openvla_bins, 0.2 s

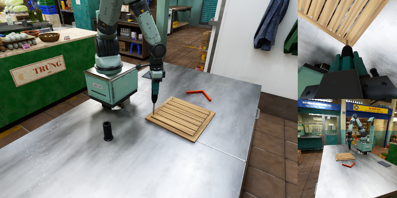R 32 -46 943, -2 85 53, 15 53 -83, 32. Camera 649, 2 -85 -53

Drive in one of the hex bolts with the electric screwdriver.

128 128 128 128 128 128 60
